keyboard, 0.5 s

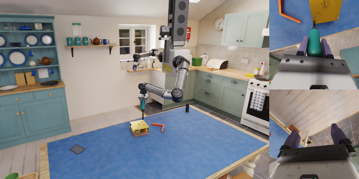R -8 459 2295, -17 98 -2, -10 0 99, 94. L 77 642 1544, 0 100 0, -100 0 3, 36. Base. Camera 912, 0 31 95, 100 1 0

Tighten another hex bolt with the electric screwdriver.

L> a1 f3 s1 x36
